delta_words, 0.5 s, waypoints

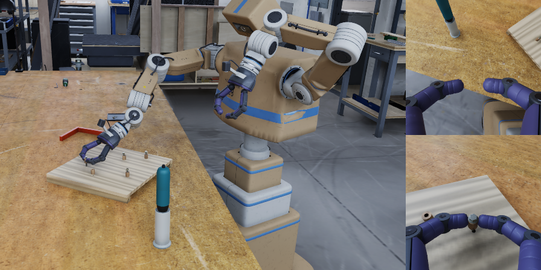R -377 628 1358, -63 49 -60, -69 0 72, 10, tips 0 -14 129, 0 13 129. L 75 383 1172, -44 85 -29, -55 0 83, 23, tips 0 20 130, 0 -19 131. Base. Camera 1440, 2 35 94, 100 -5 0

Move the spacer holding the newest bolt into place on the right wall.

R down 13 away 3 tipaway 0 close 4t500501499i500498499 L right 0 tipaway 0 close 1t500500500i500500500
